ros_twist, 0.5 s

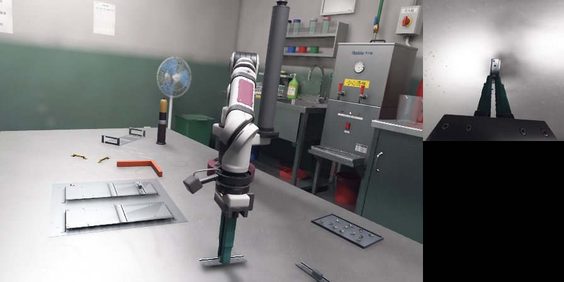R 340 422 22, 0 0 -100, -29 -96 0, 7. Camera 711 862 376, -57 -79 -22, -82 56 10

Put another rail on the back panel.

twist: {linear: {x: 0.011, y: -0.070, z: 0.072}, angular: {x: 0.00, y: 0.00, z: -0.40}}
gripper: {position: 0.004}
